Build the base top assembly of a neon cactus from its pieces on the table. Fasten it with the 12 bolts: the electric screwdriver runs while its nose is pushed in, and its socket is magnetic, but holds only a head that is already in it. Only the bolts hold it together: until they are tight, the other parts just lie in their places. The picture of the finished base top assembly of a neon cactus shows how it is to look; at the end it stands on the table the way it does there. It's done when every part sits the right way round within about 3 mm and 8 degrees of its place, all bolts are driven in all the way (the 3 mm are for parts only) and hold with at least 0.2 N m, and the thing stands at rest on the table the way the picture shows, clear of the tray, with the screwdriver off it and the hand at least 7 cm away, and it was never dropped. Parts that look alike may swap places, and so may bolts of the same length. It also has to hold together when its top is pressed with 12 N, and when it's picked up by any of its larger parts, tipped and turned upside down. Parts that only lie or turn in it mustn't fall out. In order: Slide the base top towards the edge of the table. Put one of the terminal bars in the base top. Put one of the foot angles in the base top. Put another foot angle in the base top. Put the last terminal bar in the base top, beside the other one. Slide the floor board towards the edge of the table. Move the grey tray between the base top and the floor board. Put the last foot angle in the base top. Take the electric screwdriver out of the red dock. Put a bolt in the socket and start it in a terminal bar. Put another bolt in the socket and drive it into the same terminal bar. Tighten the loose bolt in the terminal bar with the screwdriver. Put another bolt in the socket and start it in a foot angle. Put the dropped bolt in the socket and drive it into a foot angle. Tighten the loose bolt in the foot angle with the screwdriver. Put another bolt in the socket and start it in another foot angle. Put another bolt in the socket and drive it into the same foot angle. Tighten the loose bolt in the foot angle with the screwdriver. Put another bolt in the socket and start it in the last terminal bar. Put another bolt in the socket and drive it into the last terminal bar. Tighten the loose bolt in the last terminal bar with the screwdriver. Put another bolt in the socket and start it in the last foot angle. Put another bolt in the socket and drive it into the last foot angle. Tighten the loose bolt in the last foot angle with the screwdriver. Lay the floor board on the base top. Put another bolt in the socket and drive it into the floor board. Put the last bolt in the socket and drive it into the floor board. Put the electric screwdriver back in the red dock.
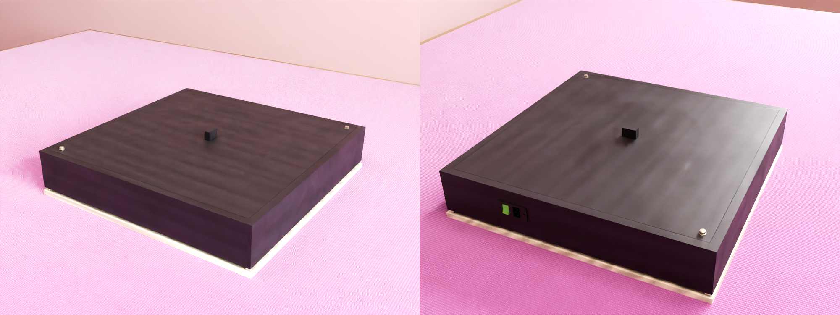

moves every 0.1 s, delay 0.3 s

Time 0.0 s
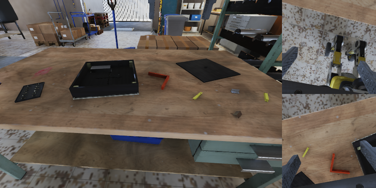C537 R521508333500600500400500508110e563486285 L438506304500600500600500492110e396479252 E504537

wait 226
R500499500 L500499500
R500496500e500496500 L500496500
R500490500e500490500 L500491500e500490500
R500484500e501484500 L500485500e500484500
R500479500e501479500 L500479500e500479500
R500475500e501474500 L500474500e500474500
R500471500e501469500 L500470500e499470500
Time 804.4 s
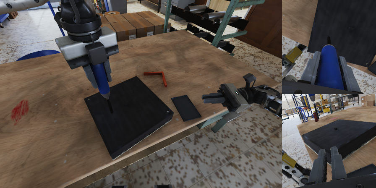C548 R563595328401510500500500600010e615564260 L466560314500600500579500562031e398517294 E499548

L453500489499493500500
L454499490500493500500
L453498490500493501500
L453498491500493501500
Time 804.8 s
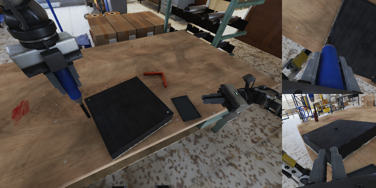C548 R562596328401510500500500600010e615564260 L443561310500600500571500570031e382520279 E499548

L453499490499493500500
L453500490500493500500
L453499489500493500500
L453498489500493500500
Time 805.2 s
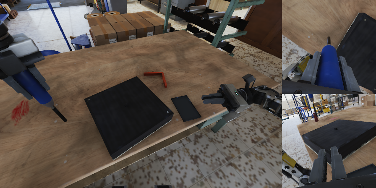C548 R562596328401510500500500600010e615564260 L426560306500600500564500577031e372525261 E499548

L452499490500493501500
L452499491500493501500
L452498491500493500500
L453498490500493500500e499509476
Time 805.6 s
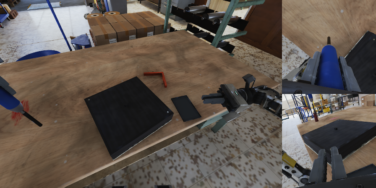C548 R562596328401510500500500600010e615564260 L403561302500600500555500584031e368529244 E499548

Re501499501 L454498490500493501500
L454499490500493501500e501507483
L454500490500493501500
L453501490500492500500
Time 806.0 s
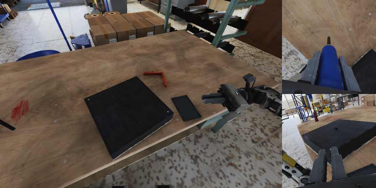C548 R562595328401510500500500600010e616564260 L385559299500600500547500588031e368531233 E499548

L453499491500493500500
L453499491500493501500
L453498492500493501500
L453498491500493500500
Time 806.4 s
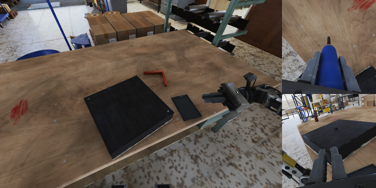C548 R562594328401510500500500600010e616563260 L362559294500600500536500593031e368532228 E499548

L453498490500493500500
L453499490500493501500
L454499492500493501500
L460500494500494501500
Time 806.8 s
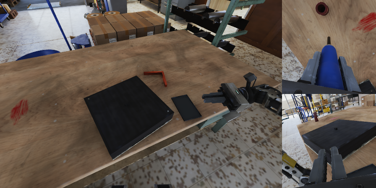C548 R562594328401510500500500600010e616563260 L342559290501600500526500597031e368531228 E499548

L471499496500496501500
L483499497500498501500
L493499500
hold
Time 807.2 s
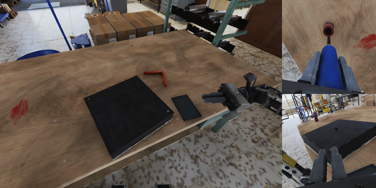C548 R563594328401510500500500600010e616563260 L327559288500600499519500598031e368530233 E499548

hold
hold
hold
hold
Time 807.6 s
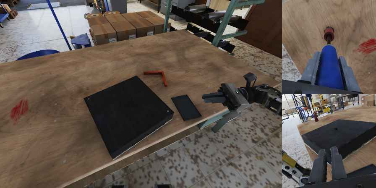C548 R562594328401510500500500600010e616563260 L325559288500600500518501598031e368530234 E499548

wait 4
L501502500
L502508500
L502518500
L501526501
L501531501
L500533500
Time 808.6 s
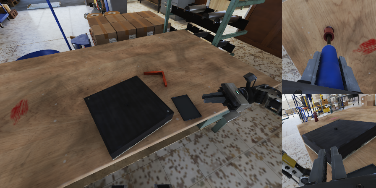C548 R562594328401510500500500600010e616563260 L326562288500600500519501598031e368530232 E499548

L500534499
L499533499
L500528499
L500520500
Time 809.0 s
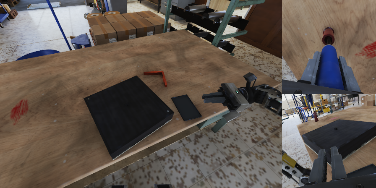C548 R562594328401510500500500600010e616563260 L326578288500600500519501598031e368530229 E499548

L501512500
L501507500
L501505499
L500503499
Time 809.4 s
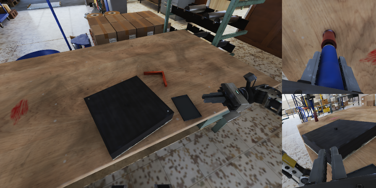C548 R562594328401510500500500600010e616563260 L326587288500600500519500598031e368530228 E499548

hold
hold
hold
hold
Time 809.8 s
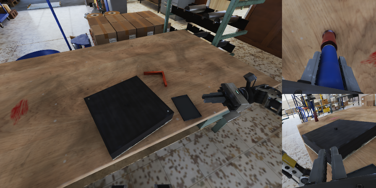C548 R562594328401510500500500600010e616563260 L326589287500600500519500598031e368530228 E499548

hold
hold
L500500500
L500502500
L500503500
L501503500500500500525
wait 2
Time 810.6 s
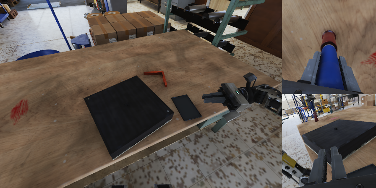C548 R562594328401510500500500600010e616563260 L326590288500600500519500598031e368530228 E499548

hold
L499497500
L499492499
L500486500
L500478500
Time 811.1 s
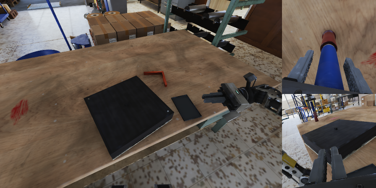C548 R562594328401510500500500600010e616563260 L326591288500600500519500598056e368530228 E499548

L500471501
L500468500
L500468500
L500469501
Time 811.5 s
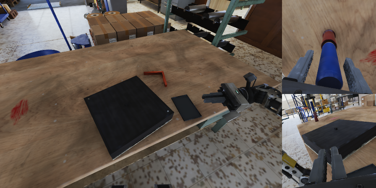C548 R562594328401510500500500600010e616563260 L326583288500600500519500598056e368530228 E499548

L500473501
L501481500
L500489500
hold
